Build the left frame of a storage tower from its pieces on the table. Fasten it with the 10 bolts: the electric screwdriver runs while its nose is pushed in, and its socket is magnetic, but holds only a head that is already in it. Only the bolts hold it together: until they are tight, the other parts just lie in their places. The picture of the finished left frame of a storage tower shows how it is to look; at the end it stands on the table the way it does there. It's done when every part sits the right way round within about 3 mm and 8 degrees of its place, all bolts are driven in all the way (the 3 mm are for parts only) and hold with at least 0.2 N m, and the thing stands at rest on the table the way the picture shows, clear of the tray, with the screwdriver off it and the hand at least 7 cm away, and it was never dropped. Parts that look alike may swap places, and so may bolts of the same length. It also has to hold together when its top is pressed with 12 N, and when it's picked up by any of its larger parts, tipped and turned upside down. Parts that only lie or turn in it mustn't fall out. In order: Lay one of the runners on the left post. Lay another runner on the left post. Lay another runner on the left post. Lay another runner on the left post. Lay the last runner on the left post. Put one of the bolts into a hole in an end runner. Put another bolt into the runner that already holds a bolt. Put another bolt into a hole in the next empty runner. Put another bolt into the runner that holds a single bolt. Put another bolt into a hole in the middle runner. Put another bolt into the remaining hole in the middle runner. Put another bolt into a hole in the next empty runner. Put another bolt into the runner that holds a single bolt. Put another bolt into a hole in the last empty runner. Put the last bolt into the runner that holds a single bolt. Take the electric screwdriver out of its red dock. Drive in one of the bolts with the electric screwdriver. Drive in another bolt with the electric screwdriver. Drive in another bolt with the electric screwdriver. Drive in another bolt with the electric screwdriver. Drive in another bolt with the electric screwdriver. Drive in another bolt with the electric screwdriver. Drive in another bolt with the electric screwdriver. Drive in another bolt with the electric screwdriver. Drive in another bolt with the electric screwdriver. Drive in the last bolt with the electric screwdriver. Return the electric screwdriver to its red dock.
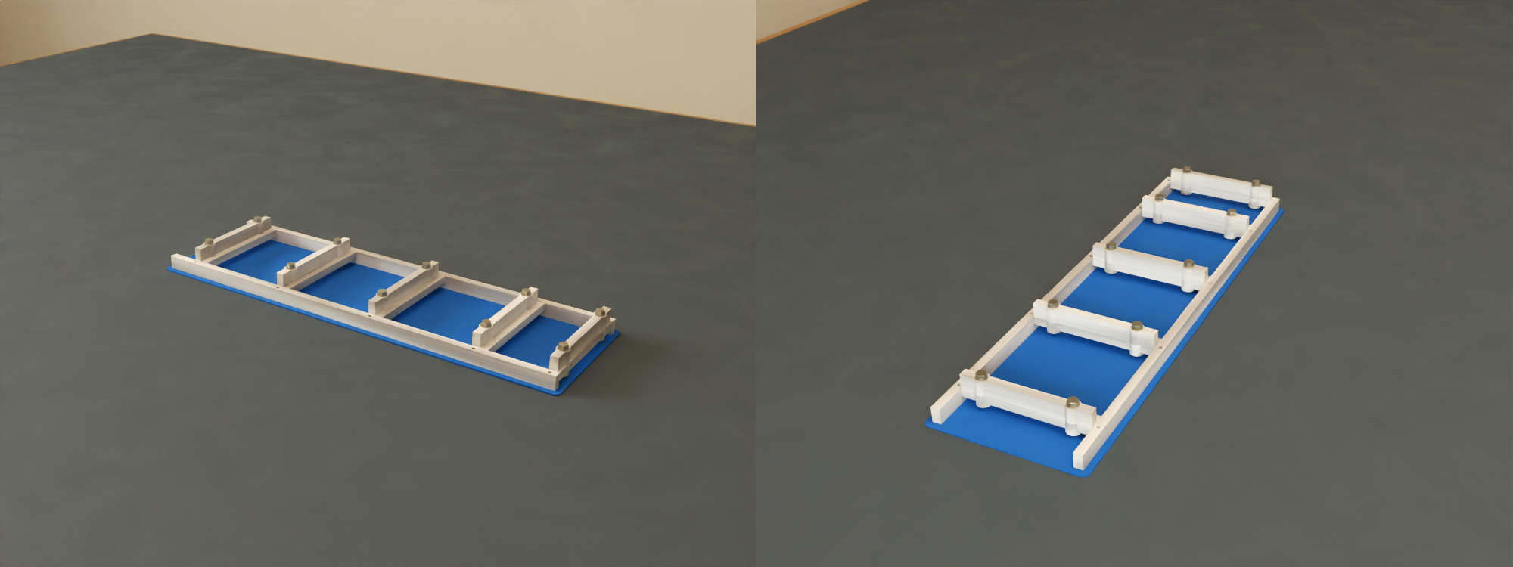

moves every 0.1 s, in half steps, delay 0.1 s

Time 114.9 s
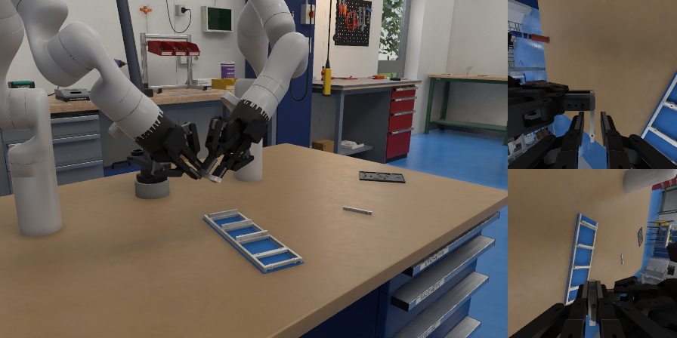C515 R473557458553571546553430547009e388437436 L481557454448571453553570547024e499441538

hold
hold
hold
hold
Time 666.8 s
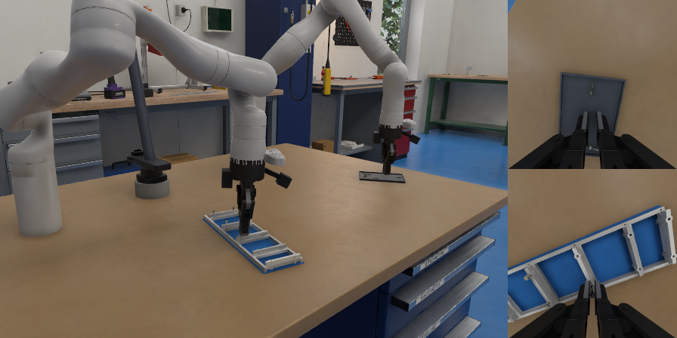C515 R498592465494600497510498401006e445492415 L615593596499600500489500401010e568455619

hold
hold
hold
hold
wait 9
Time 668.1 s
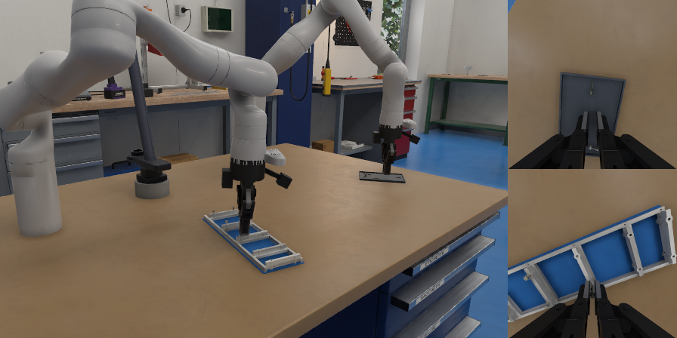C515 R498592465494600497511498401006e446492415 L615593596499600500489500401010e568455619

hold
hold
hold
hold
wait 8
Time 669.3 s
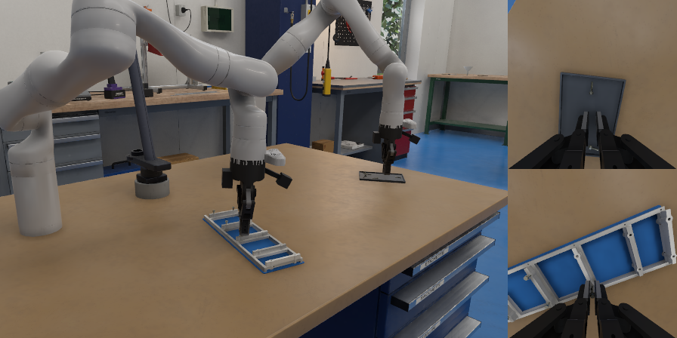C515 R498592465494600497510498401006e446492415 L615593596499600500489500401010e568455619

hold
hold
hold
hold
hold
hold
hold
hold
hold
hold
hold
hold
hold
hold
hold
hold
hold
hold
hold
R500510500
R500506500
R500504500
R500500500
hold
hold
hold
R499502499
R499504499
R499506499
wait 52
R499504499
R499500499
R499498499
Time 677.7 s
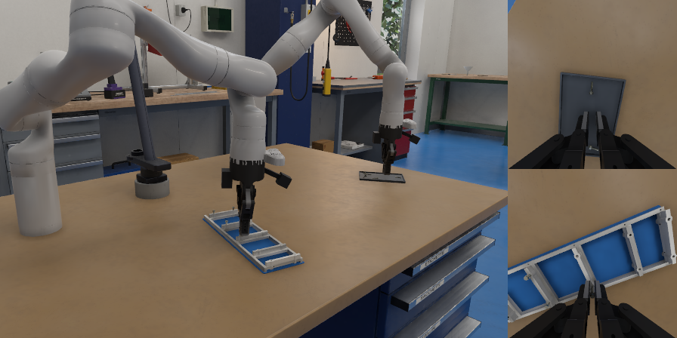C515 R498592465495600497510498401006e445492415 L615593596499600500489500401010e568455619

hold
R500500500
R500504500
hold
R500504500e501510496
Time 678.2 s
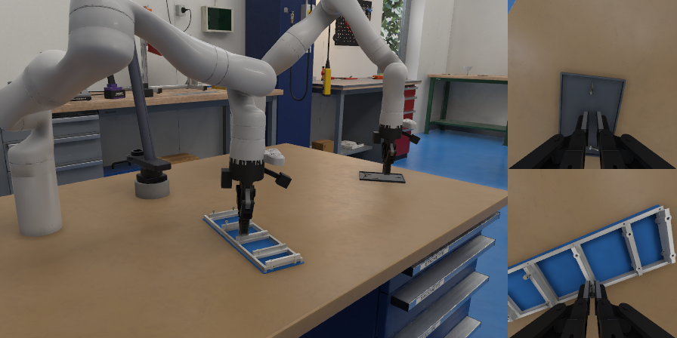C515 R498592465495600497510498401006e445492415 L615593596499600500489500401010e568455619

R500506500
hold
hold
hold
hold
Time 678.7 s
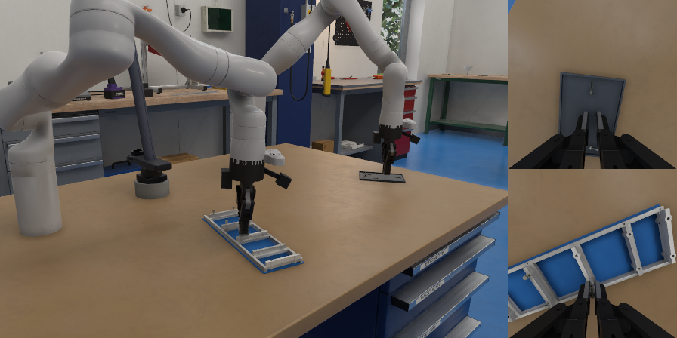C515 R498592465495600497510498401006e445493415 L615593596499600500489500401010e568455619

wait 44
R500502500
R499500501
hold
hold
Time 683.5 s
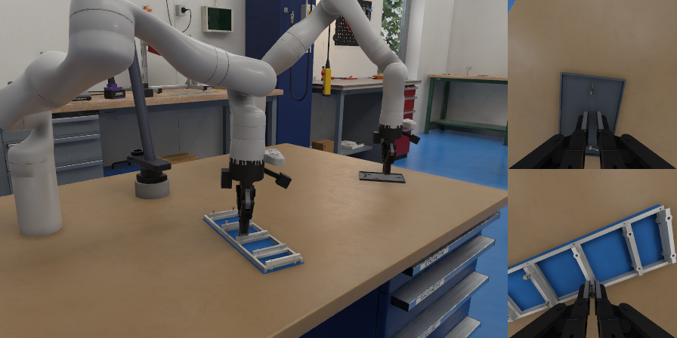C515 R498592465495600497510498401006e445493415 L615593596499600500489500401010e568455619

hold
R500502500
R500504500
R501506499
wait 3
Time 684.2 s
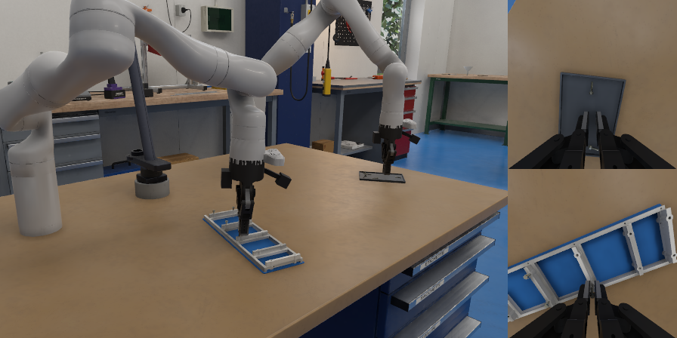C515 R498592465494600497511498401006e445493415 L615593596499600500489500401010e568455619

hold
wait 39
R500502500
R500500500
hold
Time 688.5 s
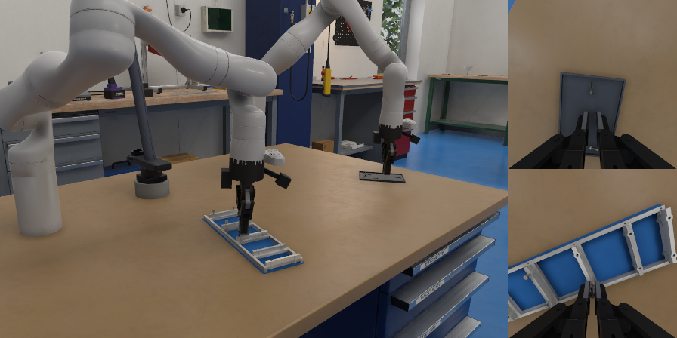C515 R498592465494600497510498401006e445493415 L615593596499600500489500401010e568455619

hold
R501502501
R501504501
R500506500
R500508500
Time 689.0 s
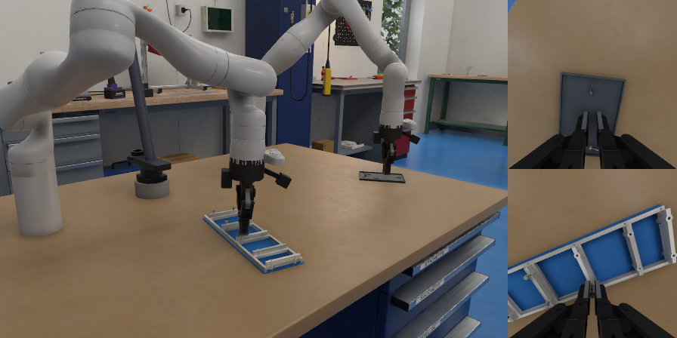C515 R498592465494600497510498401006e445493415 L615593596499600500489500401010e568455619

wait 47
R500504500
R500502500
R500500500
R501498499
R501500499
R500502500
R500506500
R500506500
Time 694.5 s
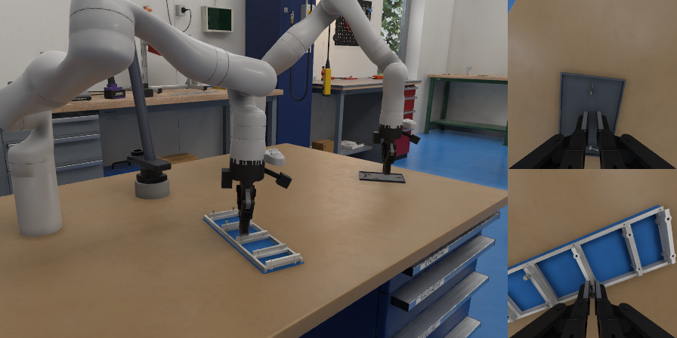C515 R498592465495600497510498401006e445493415 L615593596499600500489500401010e568455619

R501508501
hold
hold
hold
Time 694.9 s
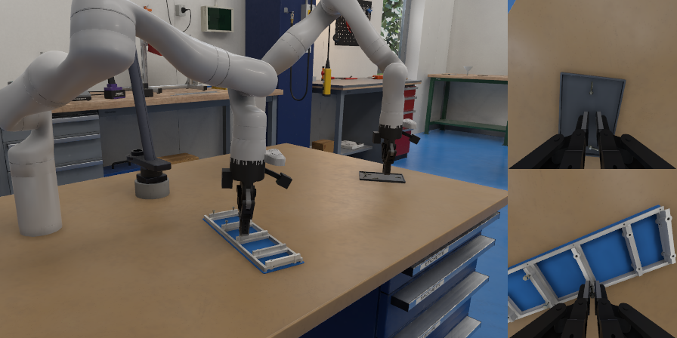C515 R498592465494600497510497401006e445493415 L615593596499600500489500401010e568455619

hold
hold
hold
hold
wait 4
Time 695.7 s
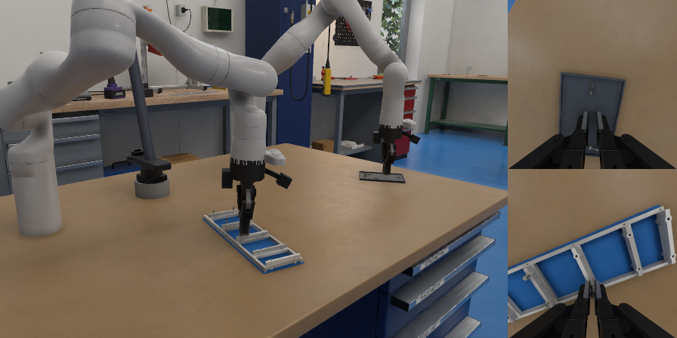C515 R498592465494600497510497401006e445493415 L615593596499600500489500401010e568455619

hold
hold
hold
hold
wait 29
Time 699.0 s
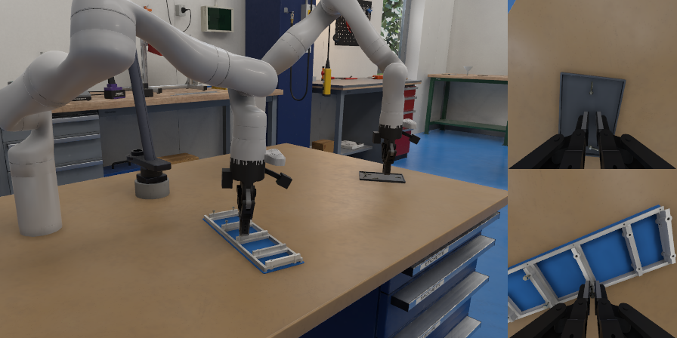C515 R498592465494600497510497401006e445493415 L615593596499600500489500401010e568455619

R500506500
R500504500
R499502501
R500500503
hold
R500502503
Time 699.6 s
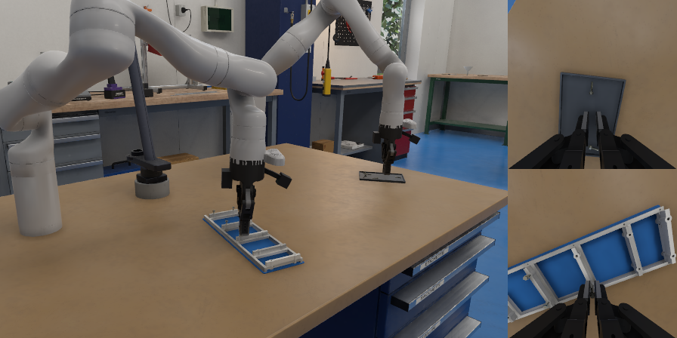C515 R498592465495600497510498401006e445492415 L615593596499600500489500401010e568455619

R500504500
hold
R500506500
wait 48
R500504500
R500500500
hold
R501500499
hold
R501504499
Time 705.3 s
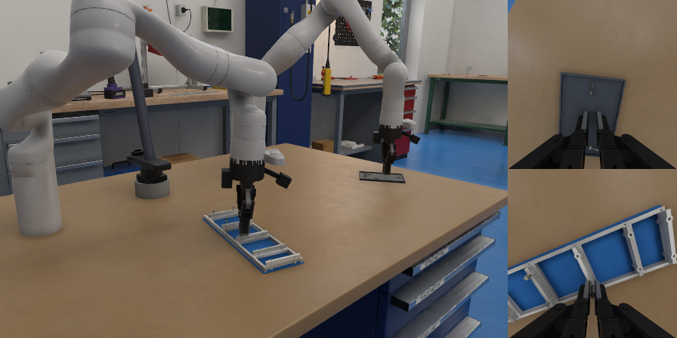C515 R498592465495600497511498401006e445492415 L615593596499600500489500401010e568455619

hold
R500506500
hold
hold
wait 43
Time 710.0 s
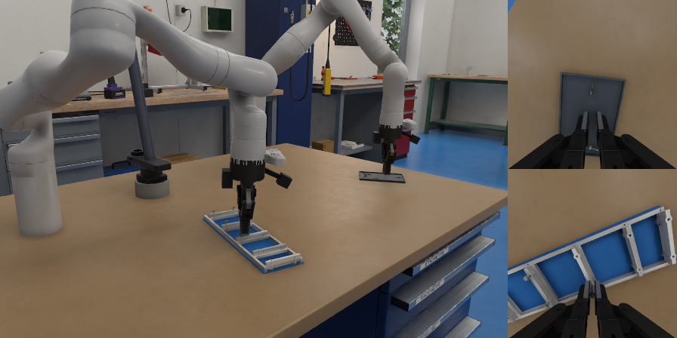C515 R498592465494600497510498401006e445492415 L615593596499600500489500401010e568455619

hold
hold
hold
hold
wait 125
